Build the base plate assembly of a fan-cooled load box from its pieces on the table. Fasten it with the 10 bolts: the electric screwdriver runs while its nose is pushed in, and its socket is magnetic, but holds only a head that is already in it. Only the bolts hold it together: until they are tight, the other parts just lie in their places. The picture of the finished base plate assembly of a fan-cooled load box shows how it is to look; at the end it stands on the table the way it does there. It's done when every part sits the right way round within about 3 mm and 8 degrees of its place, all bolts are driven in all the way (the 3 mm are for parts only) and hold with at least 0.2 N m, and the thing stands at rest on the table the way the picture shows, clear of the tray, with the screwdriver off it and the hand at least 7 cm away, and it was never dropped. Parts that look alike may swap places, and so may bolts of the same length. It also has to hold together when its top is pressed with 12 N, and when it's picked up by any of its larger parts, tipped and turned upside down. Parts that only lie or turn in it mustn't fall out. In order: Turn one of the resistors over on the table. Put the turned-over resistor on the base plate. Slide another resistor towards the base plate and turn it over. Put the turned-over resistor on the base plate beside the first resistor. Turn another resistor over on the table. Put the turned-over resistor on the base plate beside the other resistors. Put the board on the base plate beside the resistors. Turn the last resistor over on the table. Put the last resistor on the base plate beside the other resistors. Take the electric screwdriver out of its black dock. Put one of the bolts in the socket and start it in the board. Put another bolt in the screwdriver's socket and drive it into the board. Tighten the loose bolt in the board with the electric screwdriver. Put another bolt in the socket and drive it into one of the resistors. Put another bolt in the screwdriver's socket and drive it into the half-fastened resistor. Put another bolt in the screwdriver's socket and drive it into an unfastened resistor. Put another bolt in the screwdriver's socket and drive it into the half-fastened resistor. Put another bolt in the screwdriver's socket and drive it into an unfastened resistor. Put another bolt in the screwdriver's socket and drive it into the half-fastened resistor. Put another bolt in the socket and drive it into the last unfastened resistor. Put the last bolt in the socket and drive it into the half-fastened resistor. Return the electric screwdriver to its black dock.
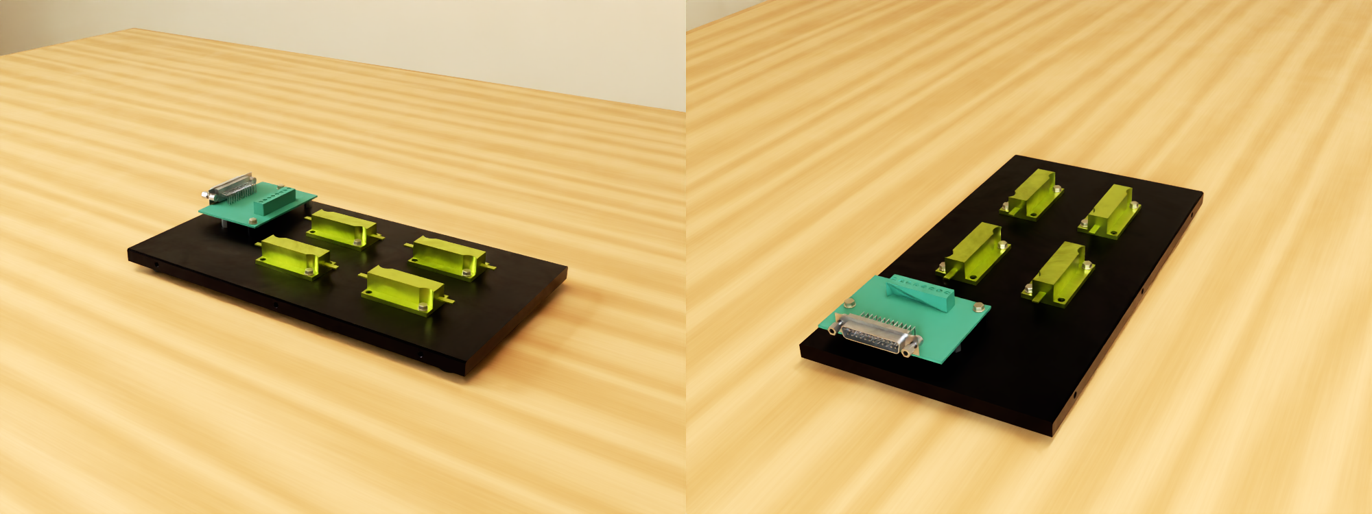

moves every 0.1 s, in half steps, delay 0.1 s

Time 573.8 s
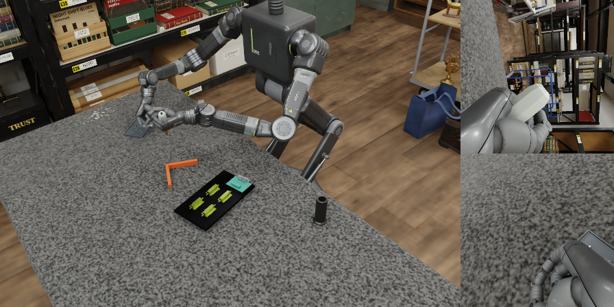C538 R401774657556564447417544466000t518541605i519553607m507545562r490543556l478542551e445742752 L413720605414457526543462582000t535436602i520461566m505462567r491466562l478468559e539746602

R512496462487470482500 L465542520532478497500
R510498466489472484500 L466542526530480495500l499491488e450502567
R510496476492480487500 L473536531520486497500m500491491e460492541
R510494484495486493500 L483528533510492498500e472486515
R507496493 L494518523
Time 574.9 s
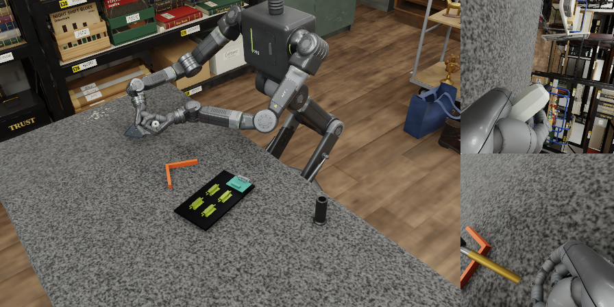C538 R405773649578548460438550440000t518541605i519553607m507545562r490543556l478542551e441739736 L402734613410456498528441575000t535436602i520461566m505462567r491466562l478468559e525747619

hold
Lm501491491
hold
hold
Ll500491488
hold
hold
Lm499491491
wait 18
Lr499493492
hold
Lm500491491
hold
hold
hold
hold
hold
hold
hold
hold
hold
hold
R504498499498502502500
R504496499497506509500
R504496499496512515500
R506494499493518521500
R508494501492522528500
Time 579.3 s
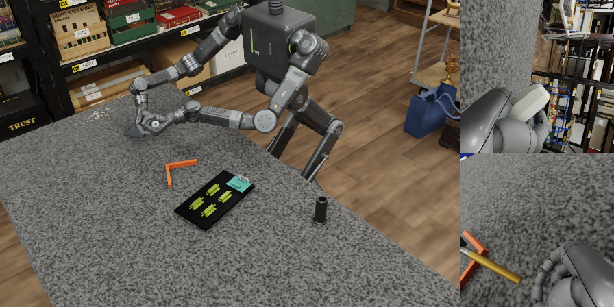C538 R405773648572552454431545443000t518541605i519553607m507545562r490543556l478542551e442741739 L402734613410456498528441575000t535436602i520461566m505462567r490466562l478468559e525747619

R508492501491526530500
R508492499491526530500
R508494497491526530500
R510494496491522530500
R510494496490520526500 Lr500492492
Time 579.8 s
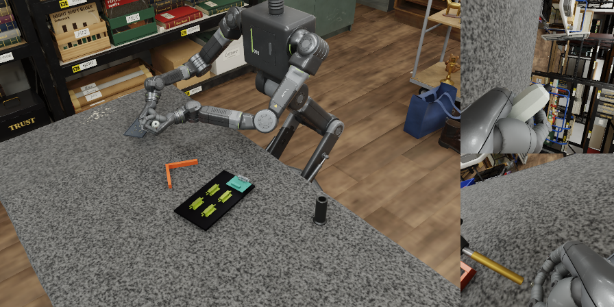C538 R405773647545564437412520458000t518541605i519553607m507545562r490543556l478542551e451747750 L402734613410456498528441575000t535436602i520461566m505462567r490466562l478468559e525747619

R508496499493516519500
R504496499496510513500
R504496499499506506500
Ll499491488
R504498499500500500500
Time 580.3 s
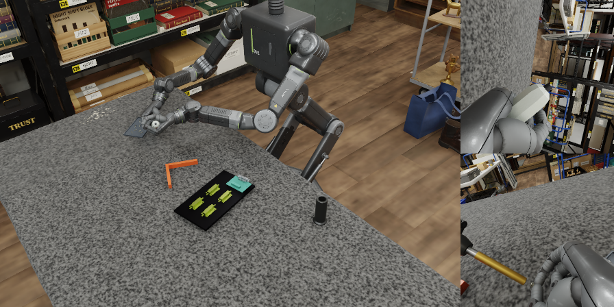C538 R405772647530566431406507466000t518541605i519553607m507545562r490543556l478542551e458751753 L402734613410456498528441575000t535436602i520461566m505462567r491466563l478468559e525747619

hold
hold
Li501491492
Lr499493491
hold
hold
hold
hold
hold
hold
hold
hold
R502498500 Li501491493
hold
hold
hold
hold
hold
Ll500490488
hold
hold
Lr499493492
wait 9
Ll499491489
hold
hold
hold
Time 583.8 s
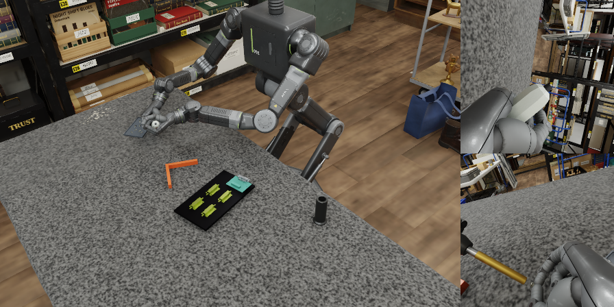C538 R405772647530566431406507466000t518541605i519553607m507545562r490543556l478542551e458752753 L402734613410456498528441575000t535436602i520461566m505462567r490466562l478468560e525747619

hold
hold
Ll499491488
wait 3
Ll500491488
R505494495500502500500
R507492491500502498500
R506490489
R505490491
R505492493
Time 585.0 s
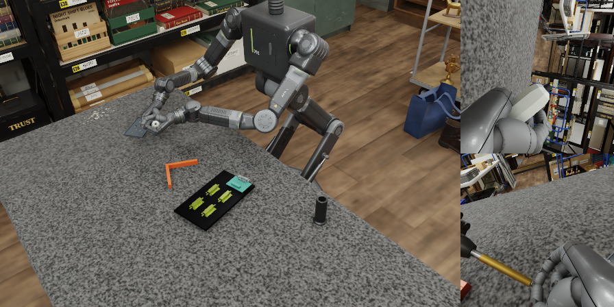C538 R406771645530565430406508467000t518541605i519553607m507545562r490543556l478542551e458752752 L402734613410456498528441575000t535436602i520461566m505462567r490466562l478468560e525747619

R505494495
R505492493
R506492489
R506490489
R506490489
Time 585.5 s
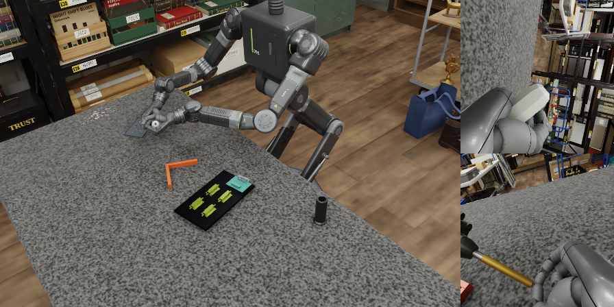C538 R406771644530565431406508467000t518541605i519553607m507545562r490543556l478542551e458752751 L402734612410456498528441576000t535436602i520461566m505462567r490466562l478468560e525747618

R506488489
R508488488
R507488491
R505492493 L503500506
hold
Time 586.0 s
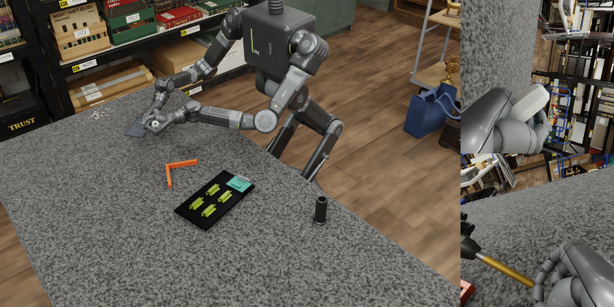C538 R407770643530566431406508467000t517541605i519553607m507545562r490543556l478542551e458752750 L402734612410457499528441576000t535436602i520461566m505462567r490466562l478468560e525746618

Ll499491487
R504494497t504512493
R502496502
R501498504
R499498504
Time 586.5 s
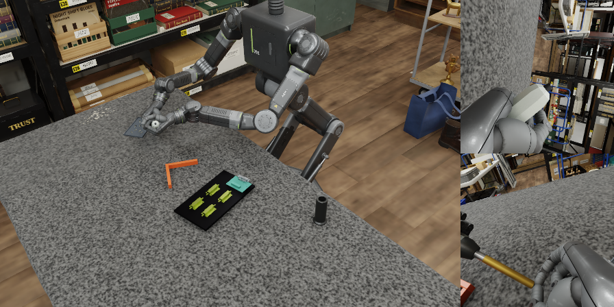C538 R407771644530565430406508467000t518540606i519553607m507545562r490543556l478542551e458752750 L402734612410456499528441576000t535436602i520461566m505462567r490466562l478468559e525746618

hold
R500498502 Lr500493491
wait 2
Ll500491488
L502496500502500500500
hold
Ri502489493
hold
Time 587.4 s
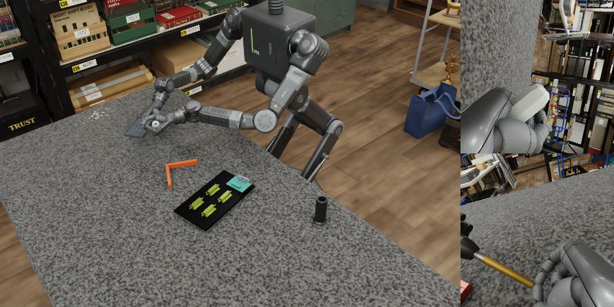C538 R406771644530565430406508467000t518540606i519553607m507545562r490543556l478542551e458752751 L402734613410456498528441576000t535436602i520461566m505462567r491466562l478468559e525747618

Li500491492r499493492
Rt503512492
hold
hold
hold
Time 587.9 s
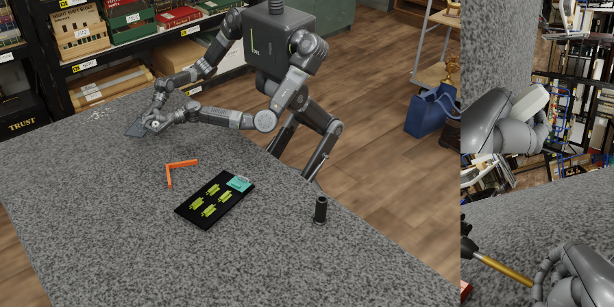C538 R406771644530565430406508467000t519540606i520553607m507545562r490543556l478542551e458752751 L402734613410456498528441576000t535436602i520461566m505462567r491466562l478468559e525747618

hold
hold
hold
Li501491493
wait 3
Rt502509494i501491494
Rt501503498i500497498
Rt500499500i500501500
Rt500499500
Rt500498500i500502500 Li502491492
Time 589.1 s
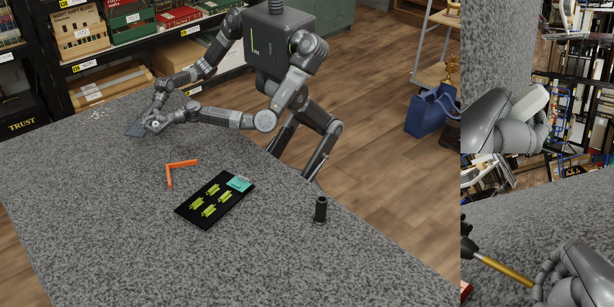C538 R406771644530565430406508467000t518540605i520553607m507545562r490543556l478542551e458752751 L402734613410456498528441576000t535436602i520461566m505462567r491466562l478468559e525747618

Rt500497500i500503500
Rt500496500i500504500
Rt501496500i501504500
Rt500498501i500503501m500499502r500499502l500499501
Rm500499503l500499502
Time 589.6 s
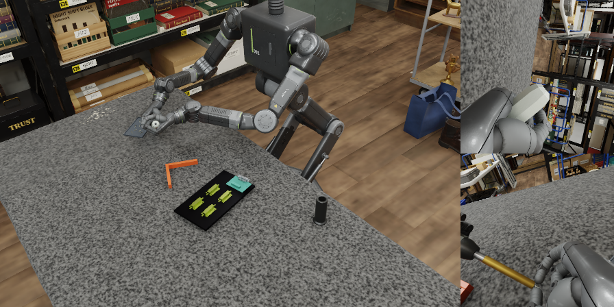C538 R406771644530565430406508467001t518535605i520558607m507545562r490543556l478542551e458752751 L402734613410456498528440575000t535436602i521461566m505462567r491466562l478468559e525747618

Ri499501501m500499506r500499504l500499503 Li500491493
Ri499500500m500500506l501498504
Ri499500500m500500506r500499506l501499505
Rm500500506r500499505 L505492495r499493492
Rr500499505l500500504 L510486486
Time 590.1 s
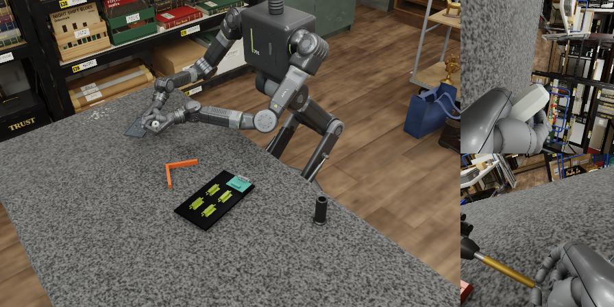C538 R406771644530565430406508467001t518535606i519559608m507544571r490541562l479539556e458752751 L402734613410456498528440575000t535436602i520461566m505462567r491466562l478468559e525747619

Rr500500502l500500502 L527478469495496497500
R504496497r500500502 L547474456491492493500
R512496490500498502500l500500501 L572472447484488489500e552506449
R523494478501496504500 L588472447482486487500
R537494457503490508500 L595472450479484485500
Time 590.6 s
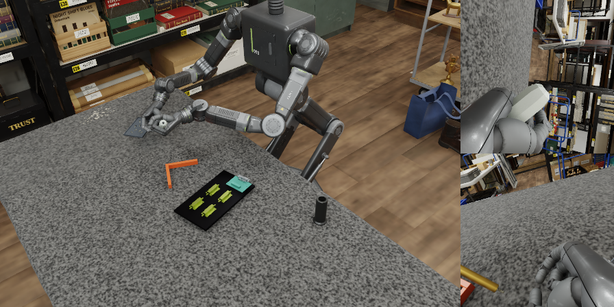C538 R407771643530565431406507466001t518535606i519559608m507544574r490540566l479539559e458752750 L412729604408461496520445581000t535436602i520461566m505462567r490466562l478468559e532748611

R551494441504484512500 L593474450477484486500e567502450
R562496425505480515500 L593474450475482486500
R569496417505480515500 L591478448475482486500
R577492414503480516500 L590480446477482486500e568490456
R581490413503478518500 L592480442475482486500
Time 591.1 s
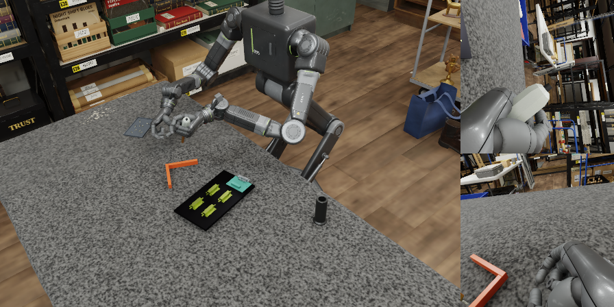C538 R421770626532571438412499453001t518535606i519559608m507544574r490540566l479539560e459754740 L435725591405472489501461592000t535436602i520461566m505462567r490466562l478468559e550748599

R580492411503478518500 L594484442475482486500i501491493
R577494406503478516500 L596484441475480484500e579476460
R576498406501480516500e506492426 L598484441475480484500
R574498409499480516500e491482433 L596486441475480484500
R573498415499480516500 L593488440475480484500
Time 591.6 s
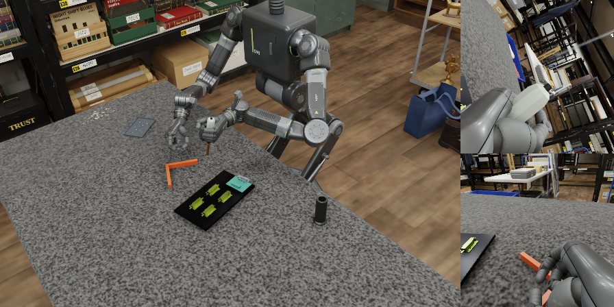C538 R441770603533577445423488437001t518535606i519559608m507544574r490540566l479539560e461755722 L459722575404482479482483597000t535436602i520461566m505462567r490466562l478468559e569743589

R573496417499478516500 L591488436473480484500
R576494418497478517500 L591494436473480484500
R574494421496478515500 L587504441475482484500e578452481
R574494421494478515500 L576518455479484485500
R574494421494480515500e508466430 L559530468484488489500
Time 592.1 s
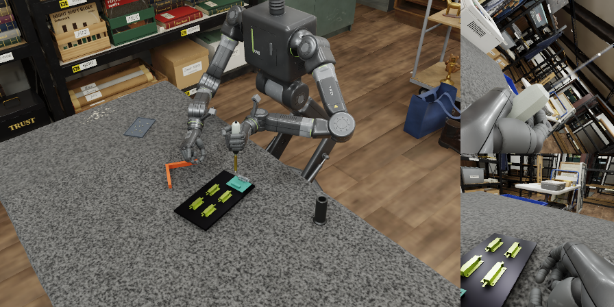C538 R460770582532581450439477424001t518535606i519559608m507544574r490540566l479539560e463751704 L482723559406489467466508594000t535436602i520461566m505462567r490466562l478468559e590733583

R567494426494482515500e495454432 L534538484491492493500
R554494434494484513500e487448437 L513536496
R539498453495488509500e490456451 L501528504
R526498473497492505500 L499516504
R512498490498496502500e495482485 L499506504
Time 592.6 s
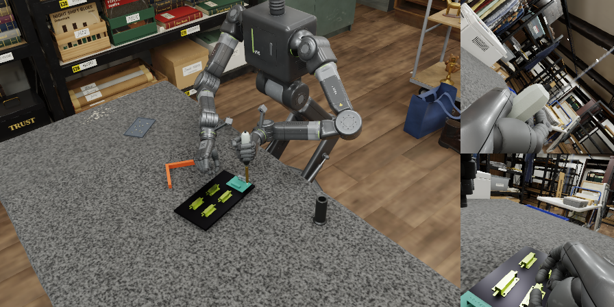C538 R474769565530582451454467417001t518535606i519559608m507544574r490540566l479539560e463740688 L488731556408490463462514591000t535436602i520461566m505462567r490466562l478468559e597731584

hold
hold
L500498502
Li502491492
hold
hold
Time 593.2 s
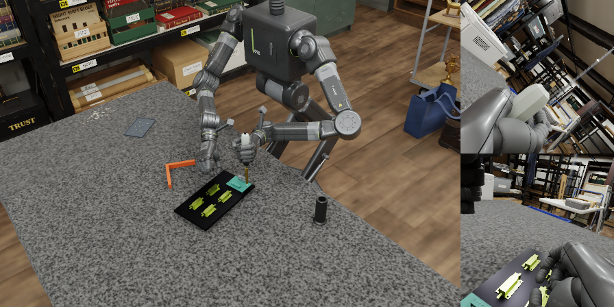C538 R475769564530582451455467417001t518535606i519559608m507544574r490540566l479539560e462738686 L488732556408490463462514591000t535436602i521461566m505462566r490466562l478468559e597732584

Li501491493
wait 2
Lm500491492
Ll499491489
hold
Li500491493
Lr500492492
hold
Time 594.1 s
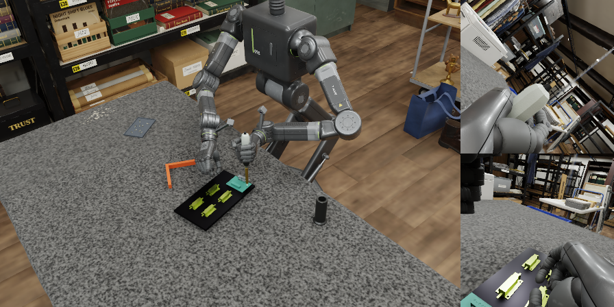C538 R475769564530582451455467417001t518535606i519559608m507544574r490540566l479539560e462738686 L488732556408490463462514591000t535436602i520461566m506462567r490466562l478468559e597732584

hold
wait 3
Lr499493492
Ll500491488
hold
hold
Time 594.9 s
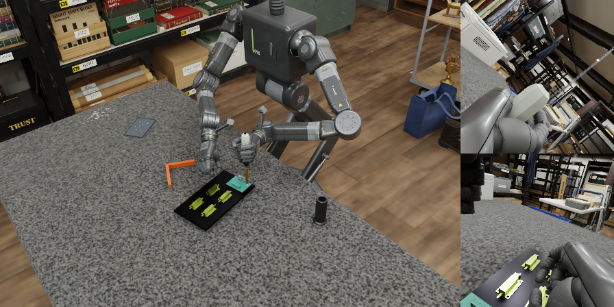C538 R475769564530582451455467417001t518535606i519559608m507544574r490540566l479539560e462738686 L488732556408490463462514591000t535436602i520461566m506462567r491466562l478468559e597732584

hold
Li501491493
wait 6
Lr499493492
hold
hold
hold
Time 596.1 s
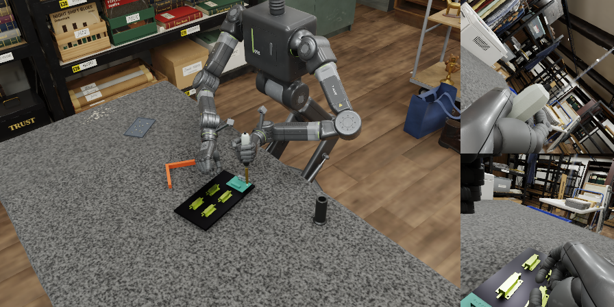C538 R475769564530582451455467417001t518535606i519559608m507544574r490540566l479539560e462738686 L488732556408490463462514591000t535436602i520461566m506462567r491466562l478468559e597732584

hold
Li502491492
hold
hold
hold
hold
Li501491493
hold
Li500491493
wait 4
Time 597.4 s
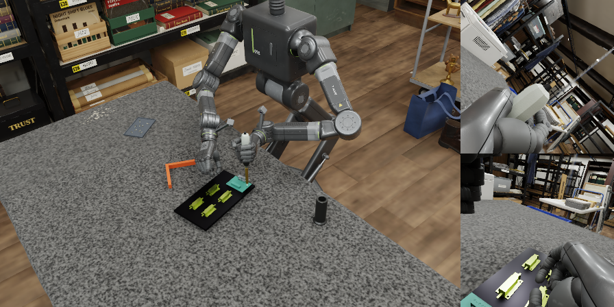C538 R475769564530582451455467417001t518535606i519559608m507544574r490540566l479539560e462738686 L488732556408490463462514591000t535436602i520461566m506462567r491466562l478468559e597732584

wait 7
Lm499491491
hold
hold
hold
hold
hold
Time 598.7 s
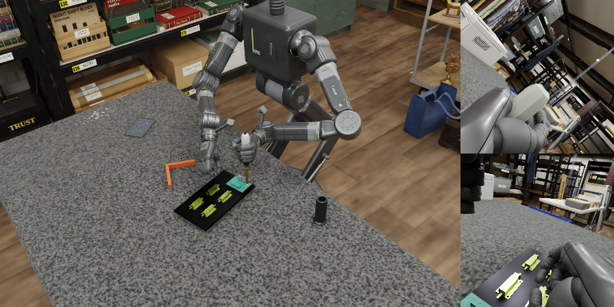C538 R475769564530582451455467417001t518535606i519559608m507544574r490540566l479539560e462738686 L488732556408490463462514591000t535436602i520461566m505462567r490466562l478468559e597732584

hold
hold
Lm500491492
hold
hold
Li501491492
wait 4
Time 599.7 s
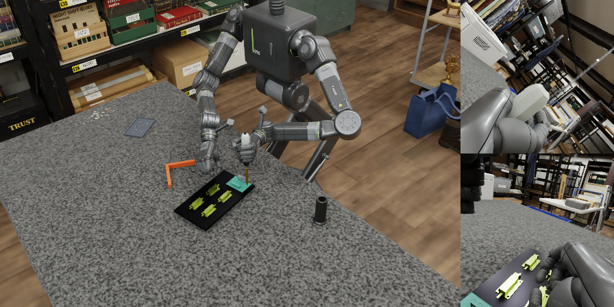C538 R475769564530582451455467417001t518535606i519559608m507544574r490540566l479539560e462738686 L488732556408490463462514591000t535436602i520461566m505462567r490466562l478468559e597732584

hold
Lm500491491
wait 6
Li502491493
L499500508
L498502511
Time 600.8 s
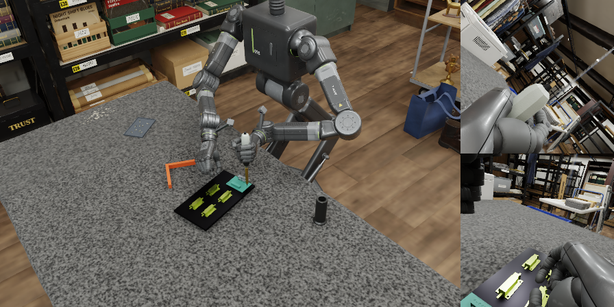C538 R475769564530582451455467417001t518535606i519559608m507544574r490540566l479539560e462738686 L488732556408490463462514591000t535436602i520461566m505462566r490466562l478468559e597732584

L498506511i501491493
L499504506m500491492
L501504504
L500502502
L501502504
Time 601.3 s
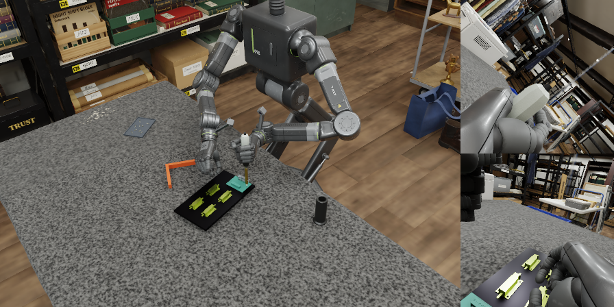C538 R475769564530582451455467417001t518535606i519559608m507544574r490540566l479539560e462738686 L488734557408490463462514591000t535436602i521461566m506462567r491466562l478468559e596733585

L501500504i500491493r500493491
L501500504
hold
L498498502
hold
L500500502
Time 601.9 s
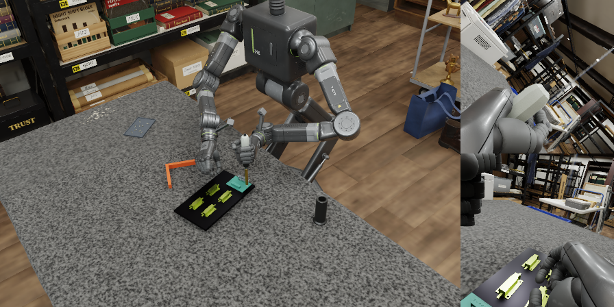C538 R475769564530582451455467417001t518535606i519559608m507544574r490540566l479539560e462738686 L488735557408490463462514591000t535436602i520461566m506462567r491466562l478468559e596733585

L501502504
L501504504r499493492
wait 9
Li501491492
hold
hold
hold
hold
hold
hold
Lr499492493
hold
hold
Li501491493
hold
